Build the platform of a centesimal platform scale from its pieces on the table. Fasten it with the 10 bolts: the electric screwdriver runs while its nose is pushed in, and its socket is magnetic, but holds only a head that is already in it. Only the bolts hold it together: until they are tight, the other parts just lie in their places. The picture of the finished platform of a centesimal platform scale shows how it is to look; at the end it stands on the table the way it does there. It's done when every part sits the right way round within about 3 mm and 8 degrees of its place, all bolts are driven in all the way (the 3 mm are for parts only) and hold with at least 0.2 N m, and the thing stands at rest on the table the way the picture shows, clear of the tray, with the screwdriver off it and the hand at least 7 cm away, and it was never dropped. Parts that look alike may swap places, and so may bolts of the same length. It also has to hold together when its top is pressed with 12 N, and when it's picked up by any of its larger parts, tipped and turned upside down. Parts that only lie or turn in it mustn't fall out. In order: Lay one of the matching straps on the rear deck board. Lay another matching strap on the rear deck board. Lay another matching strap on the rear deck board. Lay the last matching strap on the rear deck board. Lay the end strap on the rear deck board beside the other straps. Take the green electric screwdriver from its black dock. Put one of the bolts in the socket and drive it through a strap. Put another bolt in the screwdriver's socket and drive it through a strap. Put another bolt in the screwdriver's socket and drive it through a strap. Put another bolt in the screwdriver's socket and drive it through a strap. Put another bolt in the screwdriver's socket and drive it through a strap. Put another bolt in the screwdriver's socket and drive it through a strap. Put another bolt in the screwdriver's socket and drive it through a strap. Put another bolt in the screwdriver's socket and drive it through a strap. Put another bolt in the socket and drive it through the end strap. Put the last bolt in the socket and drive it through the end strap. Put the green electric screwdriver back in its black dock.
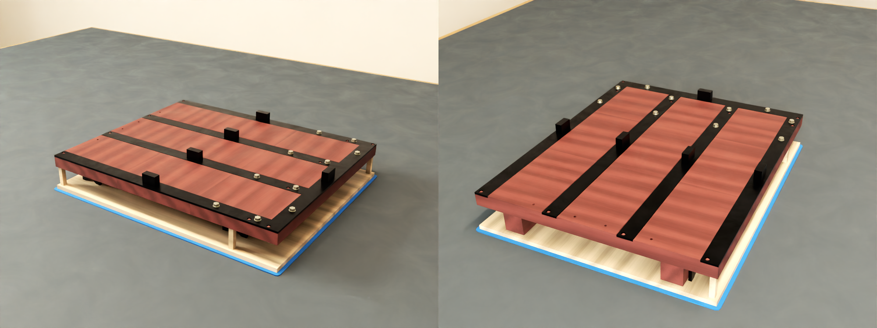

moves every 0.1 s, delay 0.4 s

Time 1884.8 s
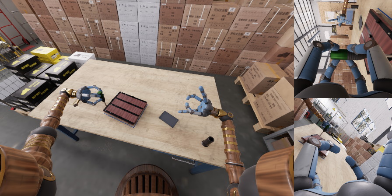C551 R567645363408481533534500594029t500476663i646500657m500524663r354500657e609668239 L408659386600500493495568427038t500530676i530502677m499472676r473497676e370635295 E500550

Lt497480489
Lt497480489i469480480
Lt497480489r528521482
Lt497480489
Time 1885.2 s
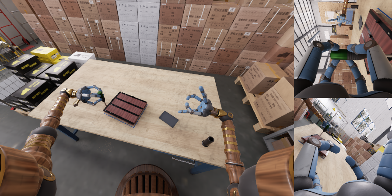C551 R567645363408481533534500594029t500476663i646500657m500524663r354500657e609668239 L408659387600500493495568427039t500531676i530503677m499473676r473497676e370635295 E500550

Lt497480489i469480480
Lt497480489
Lt497480489
Lt497480489
Lt497480489m518530480
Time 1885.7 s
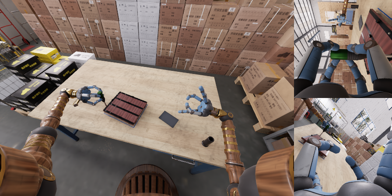C551 R567645363408481533534500594029t500476663i646500657m500524663r354500657e609668239 L408659387600500493495568427039t500531676i530502677m499473676r473497676e370635295 E500550

Lt497480489
Lt497480489
Lt497480489
Lt497480489
Lt497480489
Lt497480489
Lt497480489
Lt497480489
Lt497480489
Lt497480489
Lt497480489
Lt497480489
Lt497480489
Lt497480488
Lt497480488i468480479
Lt497480489
Lt497480489
Lt497480489
Lt497480489
Lt497480489
Lt497480489
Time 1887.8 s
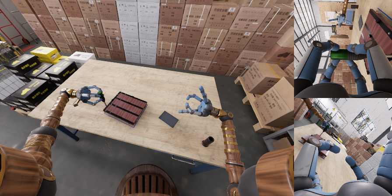C551 R567645363408481533534500594029t500476663i646500657m500524663r354500657e609668239 L408659387600500493495568427038t500530676i530502677m499472676r473497676e370635295 E500550

Lt497480489
Lt497480489
Lt497480489
Lt497480489
Lt497480489
Lt497480489
Lt497480489
Lt497480489
Lt497480489
Lt497480489
Lt497480489
Lt497480489
Lt497480489
Lt497480489
Lt497480489
Lt497480489
Lt497480489
Lt497480489
Lt497480489
Lt497480489
Lt497480489
Lt497480489
Lt497480489
Lt497480489
Lt497480489
Lt497480489
Lt497480489
Lt497480489
Lt497480489
Lt497480489
Lt497480489
Lt497480489
Lt497480489
Lt497480489
Lt497480489
Lt497480489
Lt497480489
Lt497480489
Lt497480489
Lt497480489
Lt497480489
Lt497480489
Lt497480489
Lt497480489
Lt497480489
Lt497480489
Lt497480489
Lt497480489
Lt497480489
Lt497480489
Lt497480489
Lt497480489
Lt497480489
Lt497480489
Lt497480489
Lt497480489
Lt497480489
Lt497480489
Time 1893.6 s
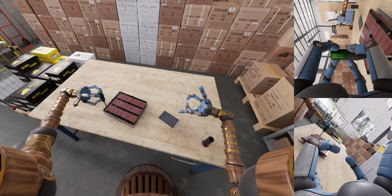C551 R567645363408481533534500594029t500476663i646500657m500524663r354500657e609668239 L408659386600500493495568427038t500530676i530502677m499472676r473497676e370635295 E500550

Lt497480489
Lt497480489
Lt497480489
Lt497480489
Lt497480489
Lt497480489m519530481
Lt497480489
Lt497480489
Lt497480489
Lt497480489
Lt497480489
Lt497480489
Lt497480489
Lt497480489
Lt497480489
Lt497480489
Lt497480489
Lt497480489
Lt497480489r528521482
Lt497480489
Lt497480489
Lt497480489
Lt497480489
Lt497480489
Lt497480489
Lt497481489
Lt497481489m519531480
Lt497480490
Lt497480490
Lt497481489
Lt497480489
Lt497480489
Lt497480489
Lt497481489
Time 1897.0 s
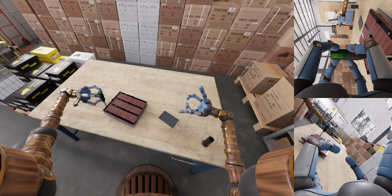C551 R567645363408481533534500594029t500476663i646500657m500524663r354500657e609668239 L408659386600499493495568427039t500530676i530502677m499472676r473497676e370635295 E500550

Lt497481489
Lt497480489
Lt497481489
Lt497481489
Lt497481489
Lt497481490
Lt497481490
Lt497481490
Lt497481490
Lt497481489
Lt497481489
Lt497481490
Lt497481490
Lt497481490
Lt497481490
L501502499t497481490
L501494499t497481490
L501485499t497481489
L510477498t497480489
R501499498 L521471495t497480489m519530480e495505487
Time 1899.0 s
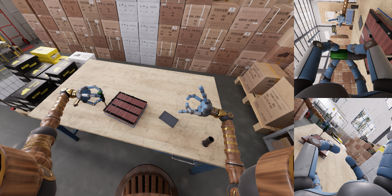C551 R567645363408481533534500594029t500476663i646500657m500524663r354500657e609668239 L408659386600500493495568427039t500530676i530502677m499472676r473497676e370635295 E500550

L533475491501501500500t497480489
L542481489t497480489
L546486489t497480489e509518487
L546488489500501499500t497480489
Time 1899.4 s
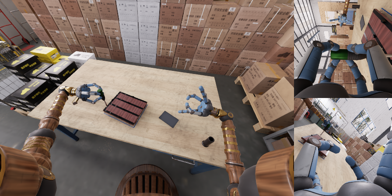C551 R567645363408481533534500594029t500476663i646500657m500524663r354500657e609668238 L413650386600501492494568427038t500531676i530502677m499473676r473497676e368636290 E500550

L545489488t497480489e510515491
L545490488t497480489
L545491488t497480489
L546493487500501500500t497480489e513513495
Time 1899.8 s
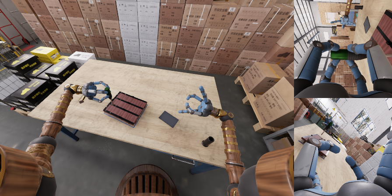C551 R567645363408481533534500594029t500476663i646500657m500524663r354500657e609668238 L429644382600501491493569428038t500531676i530502677m499473676r473497676e370642285 E500550

L546495487t497480489
L546495488t497480489e514511497
L546495489t497480489
L546495489t497480489e514509500
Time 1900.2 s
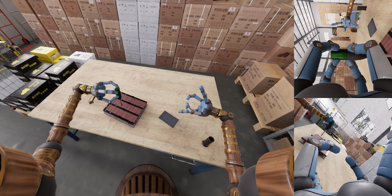C551 R567644363408481533534500594029t500476663i646500657m500524663r354500657e609668239 L452640377600501490492569428038t500531676i530502677m499473676r473497676e376650280 E500550

L546495488500501499500t497480489
L546495488t497480489i469480480
L546495489t497480489e514507504
L547495489500500500500t497480489
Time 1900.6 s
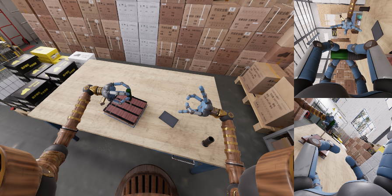C551 R567645363408481533534500594029t500476663i646500657m500524663r354500657e609668239 L472638372599501490492568428038t500531676i530502677m499473676r473497676e382655278 E500550

L545496489t497480489
L544496489500501500500t497480489e513503508
L539495490t497480489
L533495491t497480489
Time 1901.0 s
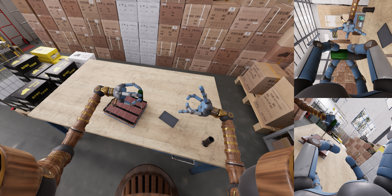C551 R567645363408481533534500594029t500476663i646500657m500524663r354500657e608668239 L493636368599501489491568428038t500531676i530503677m499473676r473497676e389659280 E500550

L524496493t497480489
L516498495t497480489e504500505
L508499497t497480489
Lt497480489
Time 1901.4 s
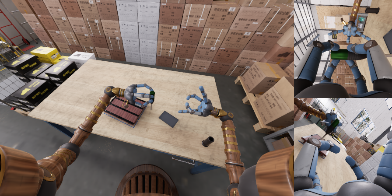C551 R567645363408481533534500594029t500476663i646500657m500524663r354500657e608668239 L509634364599501487490568428038t500531676i530503677m499473676r473497676e393660282 E500550

Lt497480489
Lt497480489
Lt497480489
Lt497480489
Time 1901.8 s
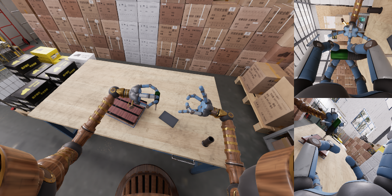C551 R567645363408481533534500594029t500476663i646500657m500524663r354500657e608668239 L515634363599501488491568428038t500531676i530503677m499473676r473497676e395660284 E500550

Lt497480489
Lt497480489
Lt497480489 B500500497
Lt497480489 B500500490
Lt497480489 B500500479
Lt497480489 B500500467
Lt497480489 B499500457
Lt497480489 B499500448
